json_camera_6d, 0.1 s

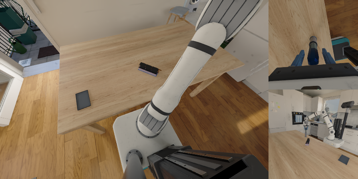R 438 -222 690, 1 51 86, 17 85 -50, 58. Base. Camera 1418, 0 -51 -86
{"arm": {"position": [0.438, -0.222, 0.690], "rotation": [0.985, -0.150, 0.081, 0.170, 0.848, -0.502], "gripper": 0.058}, "base": [0.000, 0.000, 0.000]}

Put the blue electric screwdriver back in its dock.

{"arm": {"position": [0.438, -0.223, 0.687], "rotation": [0.985, -0.150, 0.081, 0.170, 0.848, -0.502], "gripper": 0.058}, "base": [0.000, 0.000, 0.000]}
